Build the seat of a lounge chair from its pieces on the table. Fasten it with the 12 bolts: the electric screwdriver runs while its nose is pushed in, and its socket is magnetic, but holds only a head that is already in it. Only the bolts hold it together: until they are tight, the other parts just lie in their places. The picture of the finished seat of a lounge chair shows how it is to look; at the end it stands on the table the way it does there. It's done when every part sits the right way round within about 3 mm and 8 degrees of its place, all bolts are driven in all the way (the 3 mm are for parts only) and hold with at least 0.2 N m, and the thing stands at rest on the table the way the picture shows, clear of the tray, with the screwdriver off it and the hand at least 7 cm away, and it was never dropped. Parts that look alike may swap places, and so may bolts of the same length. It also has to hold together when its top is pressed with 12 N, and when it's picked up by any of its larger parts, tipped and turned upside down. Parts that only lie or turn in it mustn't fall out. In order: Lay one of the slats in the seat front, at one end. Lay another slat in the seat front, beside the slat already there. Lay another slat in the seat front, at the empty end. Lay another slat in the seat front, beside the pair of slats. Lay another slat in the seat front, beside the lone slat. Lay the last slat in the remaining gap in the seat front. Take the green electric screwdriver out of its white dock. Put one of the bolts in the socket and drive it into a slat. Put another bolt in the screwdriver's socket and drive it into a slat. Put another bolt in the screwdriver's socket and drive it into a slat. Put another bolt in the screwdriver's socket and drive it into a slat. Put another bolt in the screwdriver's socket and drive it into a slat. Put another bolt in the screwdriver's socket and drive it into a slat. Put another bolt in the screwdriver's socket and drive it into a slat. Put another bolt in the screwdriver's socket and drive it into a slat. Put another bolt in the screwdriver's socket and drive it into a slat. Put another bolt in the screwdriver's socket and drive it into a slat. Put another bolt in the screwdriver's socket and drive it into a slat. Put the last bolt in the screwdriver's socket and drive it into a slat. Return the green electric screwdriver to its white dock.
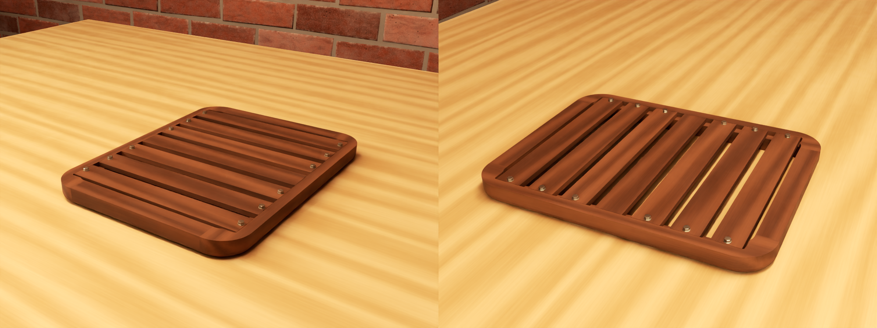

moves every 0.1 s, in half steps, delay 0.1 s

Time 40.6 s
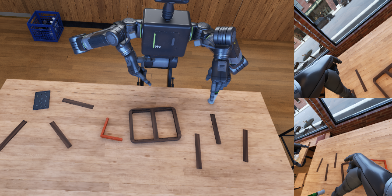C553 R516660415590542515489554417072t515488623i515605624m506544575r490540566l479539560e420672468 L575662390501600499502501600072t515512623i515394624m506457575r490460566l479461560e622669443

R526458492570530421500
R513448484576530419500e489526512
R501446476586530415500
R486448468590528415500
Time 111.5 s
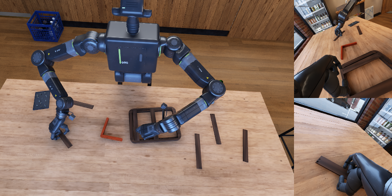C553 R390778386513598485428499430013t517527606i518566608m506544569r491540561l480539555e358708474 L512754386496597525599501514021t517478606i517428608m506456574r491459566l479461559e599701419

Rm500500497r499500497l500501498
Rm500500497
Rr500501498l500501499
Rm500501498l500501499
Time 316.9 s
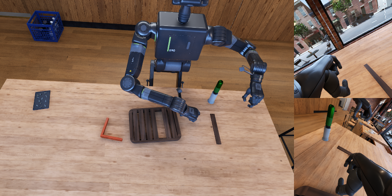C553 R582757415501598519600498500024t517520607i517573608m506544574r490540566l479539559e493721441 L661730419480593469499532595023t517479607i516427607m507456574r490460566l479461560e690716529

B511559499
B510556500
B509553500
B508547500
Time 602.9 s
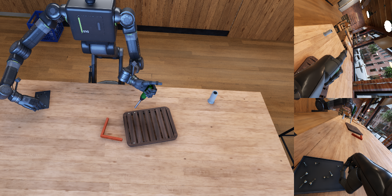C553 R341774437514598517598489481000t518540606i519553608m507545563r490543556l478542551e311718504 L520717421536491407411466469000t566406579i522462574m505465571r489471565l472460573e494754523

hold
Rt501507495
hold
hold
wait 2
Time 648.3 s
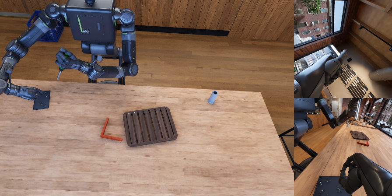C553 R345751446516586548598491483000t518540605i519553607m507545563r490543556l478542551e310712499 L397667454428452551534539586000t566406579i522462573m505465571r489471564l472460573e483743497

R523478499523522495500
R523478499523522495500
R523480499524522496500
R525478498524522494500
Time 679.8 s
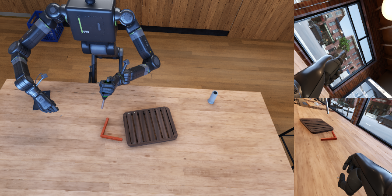C553 R376759423521596516562500421004t517533606i518561608m506543574r490540566l479539559e313715498 L447680409412464469461518590000t566406579i522462573m505465571r489471564l472460573e519734504

R498544497
R499522498
R498514501
R498506501
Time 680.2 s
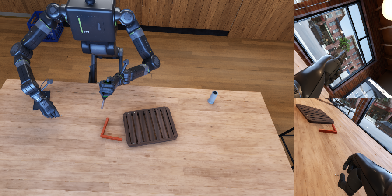C553 R376767421516598512563499422004t517533606i518561608m506543574r490540566l479539559e315718499 L447680409412464469461518590000t566406579i522462573m505465571r489471564l472460573e519734504

R499502503
hold
hold
R501498502
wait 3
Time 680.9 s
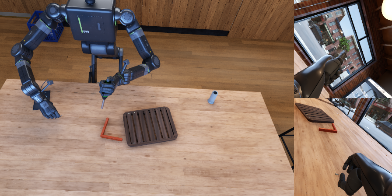C553 R376768421516598512563499422004t517533606i518561608m506543574r490540566l479539559e315718499 L447680409412464469461518590000t566406579i522462573m505465571r489471564l472460573e519734504

hold
hold
hold
hold
hold
hold
hold
hold
R499498503
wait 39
R502506503498498501500
R504530507498490501500
R507550510500486500500
R505546508500490500500
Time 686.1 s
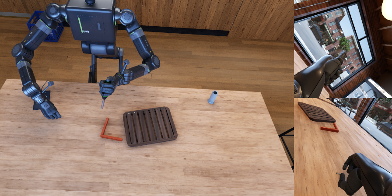C553 R376774422515598512567499426004t517533606i518561608m506543574r490540566l479539559e316720499 L447680409412464469461518590000t566406579i522462573m505465571r489471564l472460573e519734504

R503532505
R499518503
R498514504
hold
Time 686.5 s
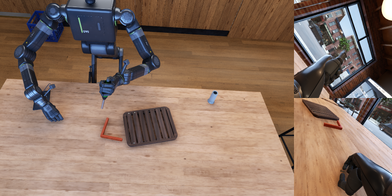C553 R376778422515598512568499427004t518533606i518561608m506543574r490540566l479539559e318722499 L447680409412464469461518590000t566406579i522462573m505465571r489471564l472460573e519734504

R499506503
Rt500500501
hold
R499508503t500503499i500498499m500500499r500500499l500500499
Rt500505498i500495498m500500497r500500497l500500497
Rt500506498i501495498l501500497
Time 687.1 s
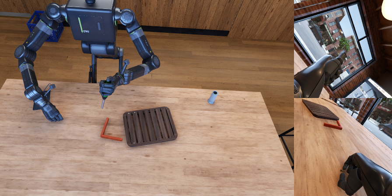C553 R376778422515598512568498427002t518534605i518560607m506543574r490540565l478539559e318722499 L447680409412464469461518590000t566406579i522462573m505465571r489471564l472460573e519734504

Rm500500497r500500497
R501506504i500498500m500500497r500500497l501501498
Rt500502500m500500497l500500498
Ri500498501m500500497r500500497l500500498
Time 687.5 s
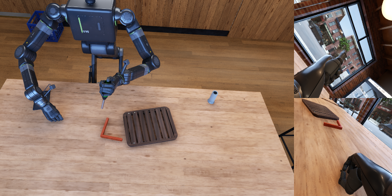C553 R376779422515598512568498427000t518539603i519556605m507543570r490540562l479540556e318722499 L447680409412464469461518590000t566406579i522462573m505465571r489471564l472460573e519734504

R501500504t500502501m500500497l500500498
R501496504i500498501m500500497r500501497l500501498
R499490503t500503500i500497500m500500497l500501498
R499484503t500503499
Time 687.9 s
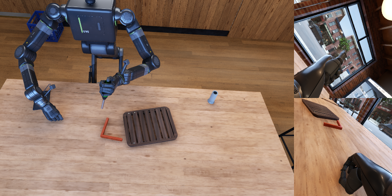C553 R377779422515598512568498427000t518541604i519554606m507543566r490540558l479540553e318722499 L447680409412464469461518590000t566406579i522462573m505465571r489471564l472460573e519734504

R501478502t500504499i500496499m500501498r500501499l500501499
R502476503i501496498l500501499
R501480502t501505498m500501499r499501499
Ri501495498r499501499
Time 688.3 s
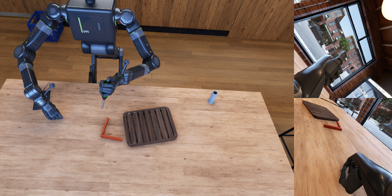C553 R377775422515598512568499427000t518541605i519554607m507544563r490541557l478542551e317721499 L447680409412464469461518590000t566406579i522462573m505465571r489471564l472460573e519734504

Rr500502499
hold
Rr500501500
hold
hold
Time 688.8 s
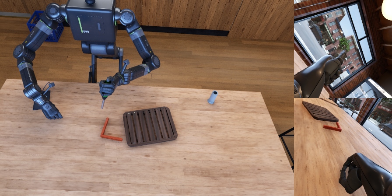C553 R377775422515598512568499427000t518541605i519554607m507545563r490543556l478542551e317721499 L447680409412464469461518590000t566406579i522462573m505465571r489471564l472460573e519734504

hold
R499498503
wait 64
R501490502 L497492507499502498500
R499470503 L485482517496508498500
R497446502501500497500 L469474532494516499500
R496424505506500494500e481470493 L451474549490524499500
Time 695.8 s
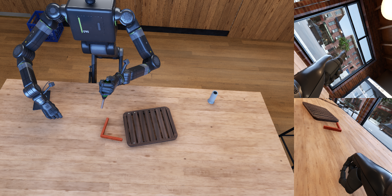C553 R377771422515598512568499427000t518541605i519554607m507545563r490543556l478542551e316719499 L445678411411464473464520591000t566406579i522462573m505465571r489471564l472460573e520734503

R495420510511500488500 L440480561486530497500
R496430512517502482500 L433484563486534497500
R495446515519502478500 L432484564484534498500m500497493
R497456517521502477500 L433488565484534498500
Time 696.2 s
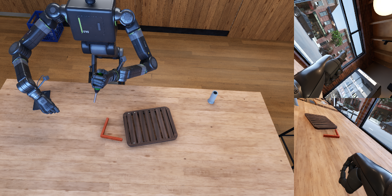C553 R376757424524595520567498426000t518541605i519554607m507545563r490543556l478542551e313715498 L433674423407463494483528595000t566406579i522462573m505465571r489471564l472460573e511739503

R498462518521502477500 L432490568484534498500
R498464518522502476500 L432488568484536498500m500497493e456512491
R498466518523502477500 L432486568484536498500
R498468518523502477500 L435486569484534498500
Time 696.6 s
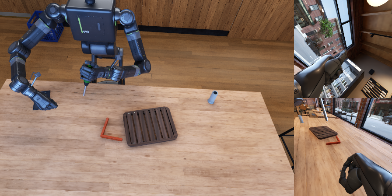C553 R376750428539586532566498425000t518541605i519553607m507545563r490543556l478542551e312714499 L420673437409464520506537593000t566406579i522462573m505466570r489471564l472460573e502743502

R498470518522502476500 L436486570484534498500
R499470520522504476500 L436484570484534498500m500497493
R499472520521504477500 L435482569484536498500e460492471
R497472521521502477500 L431484567484536498500
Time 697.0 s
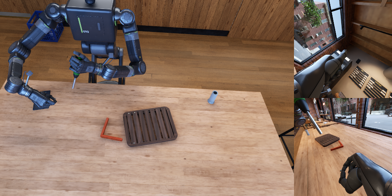C553 R375743431553573543564499423000t518541605i519553607m507545563r490543556l478542551e312715500 L407671452416468544526546585000t566406579i522462573m505466570r489471564l472460573e493743499

R496472519521502477500 L435484562484532498500
R498470518523502477500 L447486551487524499500
R500470519523502477500 L468490538492518498500
R503466519521502477500 L485494522
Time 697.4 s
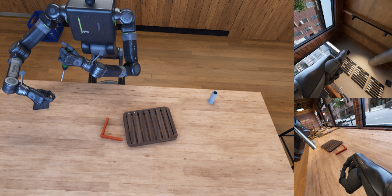C553 R375738434563559551563500422000t518541605i519553607m507545563r490543556l478542551e311717501 L397669463426472561542552574000t566406579i522462573m505466570r489471564l472460573e486741495

R506464520521502477500 L498496508497502499500
R511462524521502477500 L502496503497500499500
R518458527522502479500e491504515 L503496501497500499500
R531448532518502481500
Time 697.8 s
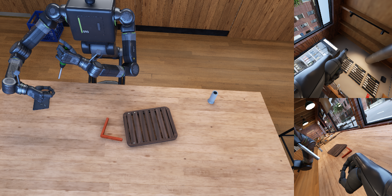C553 R376730439572538558562502421000t518541605i519553607m507545563r490543556l478542551e311719504 L395669465428474565545553572000t566406579i522462573m505466570r489471564l472460573e484741494

R538446532515502486500
R535458525508500490500
R523474513502500496500
R515486505
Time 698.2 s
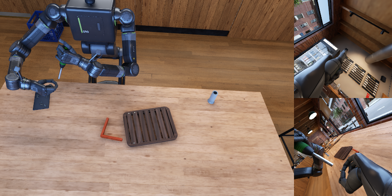C553 R382721444576527560561503421000t518541605i519553607m507545563r490543556l478542551e309719506 L395669465428474565545554572000t566406579i522462573m505466570r489471564l472460573e484741494

R509490503
R507492503
R505494504
hold
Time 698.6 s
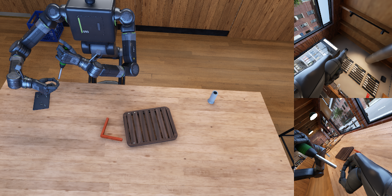C553 R384719444576526560561503421000t518541605i519553607m507545563r490543556l478542551e309719506 L395669465428474565545553572000t566406579i522462573m505466570r489471564l472460573e484741494

hold
hold
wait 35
R504496502498504501500 L502496503498498501500
R506494501495514496500 L501494502501494502500
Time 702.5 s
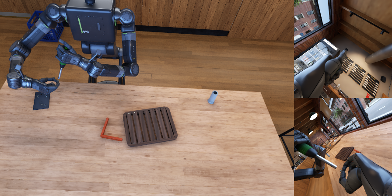C553 R384719444576526559561503421000t518541605i519553607m507545563r490543556l478542551e309719506 L395669465428474565545553572000t566406579i522462573m505466570r489471564l472460573e484741494

R508492502491524494500 L500494500502490503500
R507492503488528493500 L500494500504488502500
R505492504487528494500 L501494497504488502500
R505494504488528493500 L501494497504488502500
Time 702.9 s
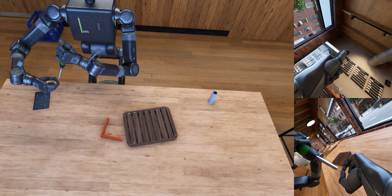C553 R385718444586527543546494411000t518541606i519553607m507545563r490543556l478542551e305720514 L394668464424471558538552576000t566406579i522462573m505466570r489471564l472460573e485742496

R506494506488530493500e479502548 L499494496504488502500
R504494507487530492500 L499494498505488504500e506504506
R503494505488526493500 L500494500504488502500
R503496505492516496500
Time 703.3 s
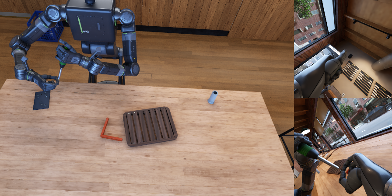C553 R386718444594525523528485405000t518541606i519553607m507545563r490543556l478542551e302721523 L393667463420467551531550581000t566406579i522462573m505466570r489471564l472460573e486743497

hold
hold
hold
hold
hold
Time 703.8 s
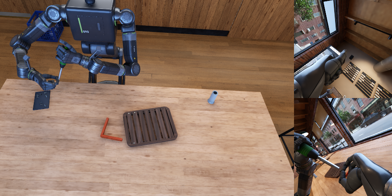C553 R387718444595525520525483405000t518541606i519553607m507545563r490543556l478542551e301722524 L393667463420467549530550582000t566406579i522462573m505466570r489471564l472460573e486743497

hold
hold
hold
hold
Rt501506497
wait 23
R503494501
R506490501
R506488501
R505490504500498500500
